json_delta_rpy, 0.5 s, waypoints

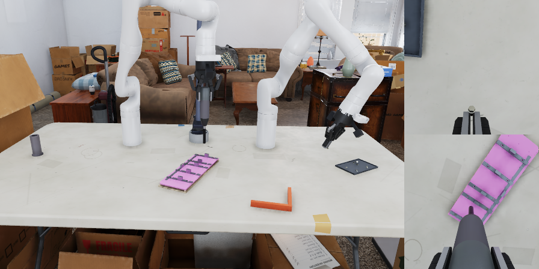R 318 42 307, -1 -1 -100, 21 -98 1, 38. L 302 544 113, -10 -38 -92, 68 -70 22, 2. Camera 1581 91 585, -94 -4 -33, -5 100 0

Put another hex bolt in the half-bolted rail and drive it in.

{"right": {"position": {"x": 2.2, "y": 7.4, "z": 3.0}, "rotation": {"roll": 0.3, "pitch": 0.2, "yaw": 4.5}, "grip": 0.33}, "left": {"position": {"x": 14.7, "y": -96.1, "z": 14.4}, "rotation": {"roll": -8.8, "pitch": -13.2, "yaw": -29.3}, "grip": 0.01}}
